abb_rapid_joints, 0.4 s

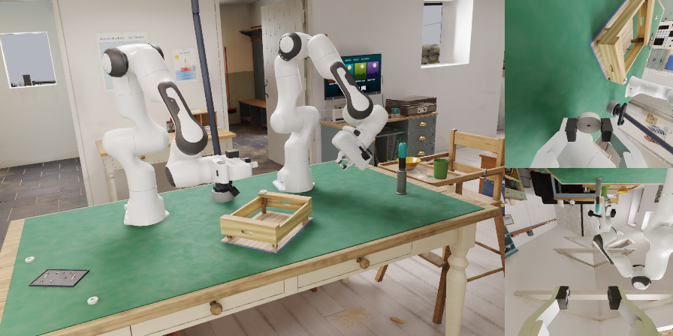R joints -15 4 33 145 104 79 29, 458 -45 281, 0 100 0, -100 0 0, 44. L joints -11 -13 -20 160 39 64 -57, 352 409 179, -1 -72 -69, 0 -69 72, 27. Camera 1746 -580 650, -89 37 -27, 40 91 -6
T_ROB_R: MoveAbsJ [-15.3,4.3,32.5,145.3,103.5,79.3,29.3], vmax, fine, tool0;
T_ROB_R: g_MoveTo 44.2;
T_ROB_L: MoveAbsJ [-10.9,-12.5,-19.8,160.3,38.9,64.2,-57.3], vmax, fine, tool0;
T_ROB_L: g_MoveTo 27.3;

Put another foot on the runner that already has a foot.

T_ROB_L: MoveAbsJ [-2.3,-10.4,-15.1,158.0,56.3,68.7,-56.2], vmax, fine, tool0;
T_ROB_L: g_MoveTo 0.0;
